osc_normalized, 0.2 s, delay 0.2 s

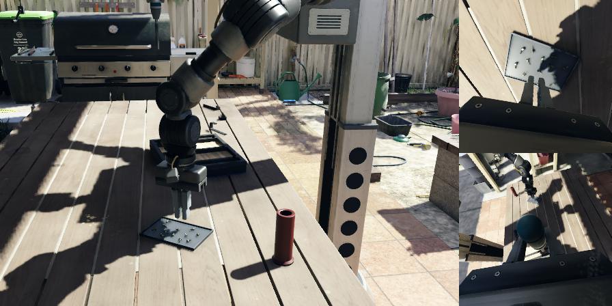R 541 -110 522, -7 76 -64, 100 9 0, 36. L 464 488 47, 0 0 -100, 90 -44 0, 9. Base. Camera 453 1438 543, -10 -93 -34, -99 10 2

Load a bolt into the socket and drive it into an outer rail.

[0.000, 0.000, 0.000, 0.000, 0.000, 0.000, 0.99, -0.060, 0.036, 0.018, 0.000, 0.001, -0.028, 0.76, 0.000, 0.000, 0.000]
